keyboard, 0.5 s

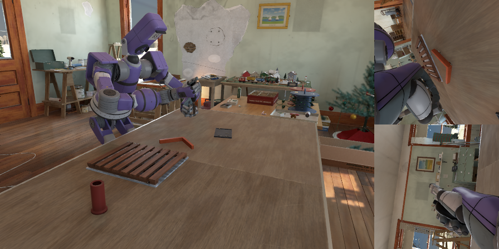R 76 170 1332, 78 -51 37, 49 12 -86, 0, tips 66 95 79, 21 34 77, 5 29 64, -11 28 61. L 51 361 1353, 61 36 -71, 79 -24 56, 0, tips 18 -41 107, 19 -51 108, 7 -45 63, -10 -43 56. Base. Camera 1237, 1 29 96, 100 -2 0

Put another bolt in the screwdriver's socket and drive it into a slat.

L> d2 w1 e1
